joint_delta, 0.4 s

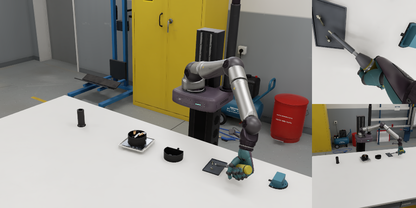R joints -63 70 -26 50 5 44 -100, 572 485 52, 85 -23 -48, -38 37 -85, 0, tips 36 63 103, 19 35 73, 5 33 73, -9 28 69, -20 28 68. Torso joints 633. Base. Camera 1727 956 880, -74 -55 -38, -60 80 1

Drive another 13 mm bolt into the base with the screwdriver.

R502500502493501508498500t498511494i502508481m500511481r498514483l497513478 B500500500
